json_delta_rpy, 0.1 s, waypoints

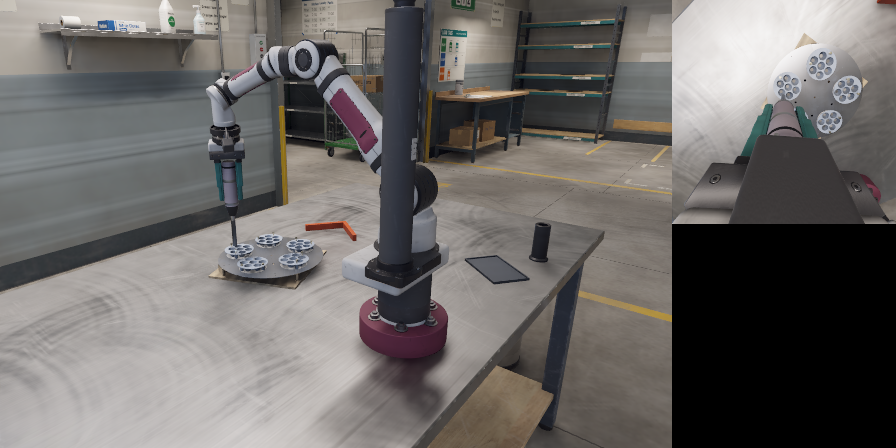R 504 5 195, 10 -9 -99, -64 -77 0, 33. Camera -425 704 510, 61 -72 -33, -77 -64 -1

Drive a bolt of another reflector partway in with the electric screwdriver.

{"arm": {"position": {"x": -1.7, "y": -1.3, "z": 0.4}, "rotation": {"roll": 0.0, "pitch": 0.0, "yaw": -14.6}, "grip": 0.01}}
